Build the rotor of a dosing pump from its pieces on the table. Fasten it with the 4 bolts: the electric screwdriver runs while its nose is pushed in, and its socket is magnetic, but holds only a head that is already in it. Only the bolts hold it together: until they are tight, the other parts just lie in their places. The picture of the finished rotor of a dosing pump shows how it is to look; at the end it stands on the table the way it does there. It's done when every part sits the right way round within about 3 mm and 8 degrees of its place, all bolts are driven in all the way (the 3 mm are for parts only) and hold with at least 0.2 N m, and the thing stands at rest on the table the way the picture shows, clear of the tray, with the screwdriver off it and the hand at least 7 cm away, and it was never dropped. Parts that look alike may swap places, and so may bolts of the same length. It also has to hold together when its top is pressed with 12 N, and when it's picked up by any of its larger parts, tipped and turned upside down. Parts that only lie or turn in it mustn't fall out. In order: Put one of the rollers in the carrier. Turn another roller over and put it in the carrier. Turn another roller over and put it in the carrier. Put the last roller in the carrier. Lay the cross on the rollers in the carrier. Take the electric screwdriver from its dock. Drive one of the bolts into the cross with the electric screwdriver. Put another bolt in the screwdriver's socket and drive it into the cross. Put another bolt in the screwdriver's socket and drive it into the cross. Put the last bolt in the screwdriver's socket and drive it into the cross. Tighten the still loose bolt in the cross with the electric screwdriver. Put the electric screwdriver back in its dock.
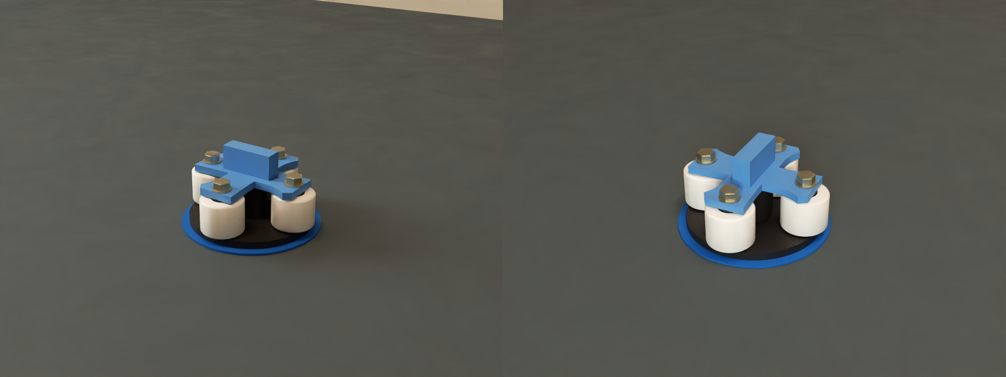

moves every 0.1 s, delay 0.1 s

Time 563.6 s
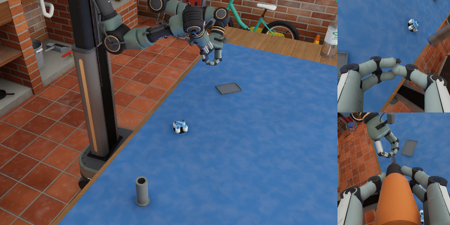C538 R539653551525574563569532435021t500480645i512520646m488517646e455639540 L550691583474575440417450474000t500505629i512495630m488496630e492639647

hold
hold
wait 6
Rm500485495
hold
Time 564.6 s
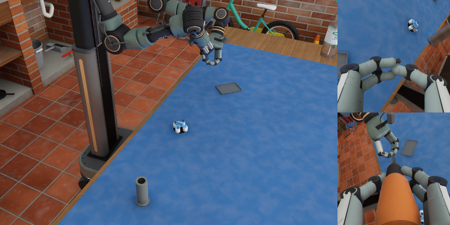C538 R539653551525574563569532435021t500481645i512520646m488517646e455639540 L551691584474575440417450474000t500505629i512495630m488496630e492639647

hold
hold
hold
hold
hold
hold
hold
hold
hold
Rm500484494
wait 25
R500500501
R501505504 L499499501499498502500
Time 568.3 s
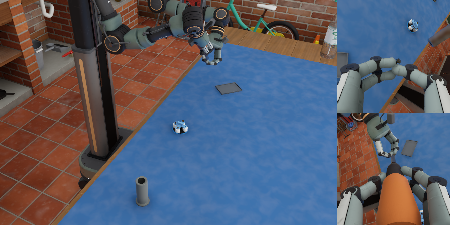C538 R539653551525574563569532435021t500481645i512520646m488518646e455639540 L551691584474575440417450474000t500505629i512495630m488496630e492639647

R502509507 L499499501498497504500
R502512510 L499499501
R502513511
R501513510
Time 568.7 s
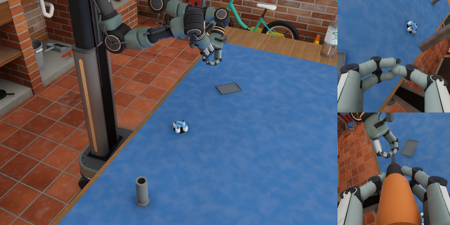C538 R540657553525574563569532435021t500481645i512520646m488517646e455639543 L551691584472573438420447473000t500505629i512495630m488496630e493639648

R501509507499499499500 L498499500
R500504503
L499498500
hold
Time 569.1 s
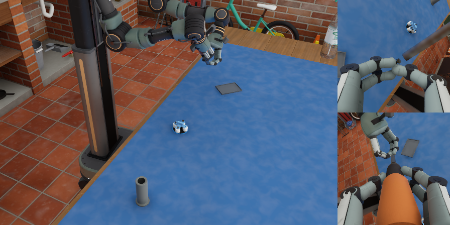C538 R541662556525574562570531435021t500481645i512520646m488517646e454639547 L550691584472573438420447473000t500505629i512495630m488496630e493639648

hold
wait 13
Rm500484493
hold
hold
